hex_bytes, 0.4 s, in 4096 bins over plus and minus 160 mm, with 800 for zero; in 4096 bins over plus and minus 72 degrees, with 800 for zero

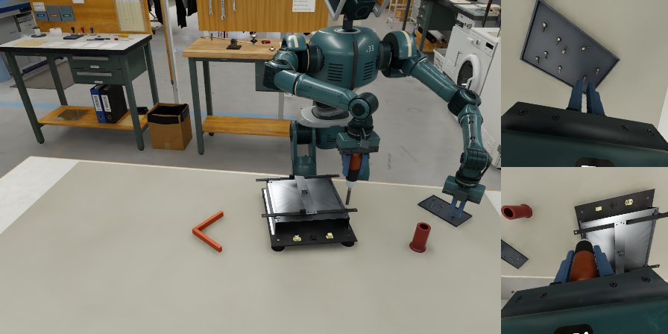R 297 587 907, -1 100 1, -99 -1 -11, 34. L 680 789 952, 0 100 0, 80 0 -60, 10. Base. Camera 822, -1 53 85, 100 2 0

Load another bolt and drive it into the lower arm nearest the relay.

7F37F5864800800800FFF7F87ED89F801801823E93800800800
